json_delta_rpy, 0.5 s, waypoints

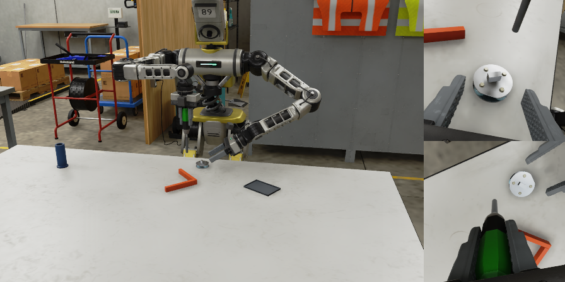R 384 -35 192, 0 0 -100, 16 99 0, 27. L 375 71 45, 23 -83 -51, -97 -26 -1, 66. Base. Camera 2005 431 697, -92 -20 -33, -21 98 -1

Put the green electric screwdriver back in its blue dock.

{"right": {"position": {"x": 22.9, "y": -111.7, "z": 16.8}, "rotation": {"roll": -0.4, "pitch": 0.1, "yaw": -7.3}, "grip": 0.00}, "left": {"position": {"x": -23.0, "y": 86.0, "z": 50.4}, "rotation": {"roll": 13.8, "pitch": 3.6, "yaw": 0.4}}, "base": {"forward": 0.1, "left": 0.0, "turn_left": 0.0}}
